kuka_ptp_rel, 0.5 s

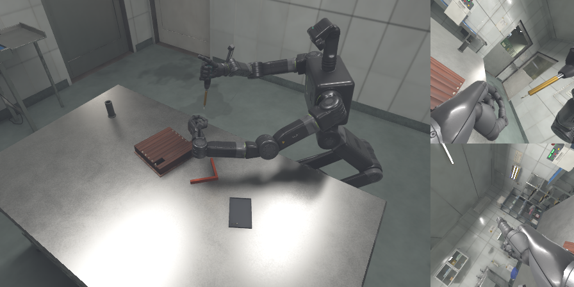R joints 82 9 -55 84 26 -17 129, 612 159 428, 0 97 23, 99 -3 12, 0, tips 65 95 80, 22 42 69, 5 41 70, -12 39 69, -29 46 72. L joints 68 19 -14 38 109 -87 2, 637 148 168, -45 -89 -8, -89 46 -1, 0, tips 18 -41 106, 20 -51 107, 6 -44 64, -10 -42 57, -22 -41 52. Torso joints 191. Base. Camera 507 1293 1059, 5 -73 -68, -100 -7 1

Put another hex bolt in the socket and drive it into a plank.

R: PTP_REL {A1 0.05, A2 0.25, A3 -0.13, A4 -0.17, A5 0.28, A6 0.35, A7 0.02}
L: PTP_REL {A1 0.25, A2 -0.21, A3 -0.13, A4 -0.48, A5 -0.14, A6 0.06, A7 -0.16}
L: GRIP(0.1)
SET_base({forward 20.6, left -28.1, turn_left 4.24})
